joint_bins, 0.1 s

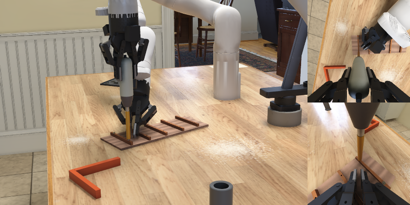R joints -12 65 -48 122 -2 -22 68, 471 13 32, 26 69 -68, 94 -34 0, 8. L joints 23 33 -15 82 9 67 31, 491 61 209, 0 0 -100, -94 -34 0, 36. Camera 678 1230 450, -21 -94 -27, -97 22 -3

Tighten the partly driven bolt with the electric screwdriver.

128 128 128 128 128 128 128 27 128 128 128 129 128 126 128 77
